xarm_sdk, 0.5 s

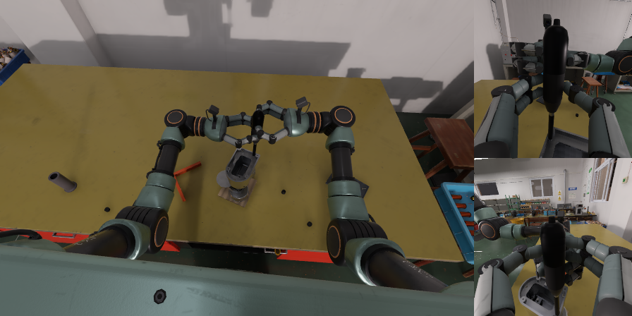R 526 -2 356, -11 99 1, 99 11 0, 27, tips 0 -21 128, 12 23 130, -12 23 130. L 529 -7 315, -4 -100 3, -100 4 -1, 26, tips 0 22 145, 12 -21 146, -12 -21 146. Base. Camera 123 7 799, 54 5 -84, 10 -100 0
right.set_servo_cartesian([525.8, -2.3, 356.2, 43.0, -89.6, -126.9])
right.set_gripper_position(182)
right.move_thumb(0.0, -21.5, 128.0)
right.move_index(11.5, 22.7, 129.5)
right.move_middle(-11.5, 22.7, 129.8)
left.set_servo_cartesian([528.5, -6.6, 315.0, -16.3, -88.4, 103.8])
left.set_gripper_position(176)
left.move_thumb(0.0, 22.1, 145.3)
left.move_index(11.5, -21.1, 146.2)
left.move_middle(-11.5, -21.0, 146.2)
base.move(0.0, 0.0, 0.0)

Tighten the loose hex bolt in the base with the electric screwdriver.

right.set_servo_cartesian([526.0, -2.4, 353.5, 40.8, -89.6, -124.7])
right.set_gripper_position(81)
right.move_thumb(0.0, -9.6, 122.6)
right.move_index(11.5, 12.4, 125.1)
right.move_middle(-11.5, 12.0, 125.4)
left.set_servo_cartesian([528.7, -5.7, 311.4, -10.2, -88.7, 97.7])
left.set_gripper_position(77)
left.move_thumb(0.0, -2.0, 135.3)
left.move_index(11.5, -2.8, 139.8)
left.move_middle(-11.5, -2.0, 139.4)
base.move(0.0, 0.1, 0.0)
